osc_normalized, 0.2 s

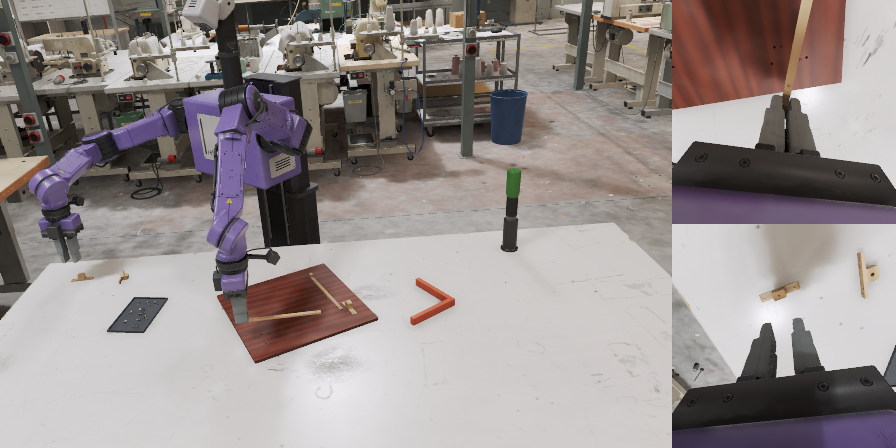R 614 -117 849, 0 0 -100, -58 81 0, 22. L 528 486 836, 0 0 -100, 71 71 0, 8. Base. Camera 1190 1376 1562, -68 -60 -43, -63 77 -7

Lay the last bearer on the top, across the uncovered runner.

[-0.022, -0.092, 0.000, -0.002, 0.000, -0.039, 0.54, 0.068, -0.080, -0.002, -0.001, 0.001, -0.045, 1.00, 0.000, 0.000, 0.107]
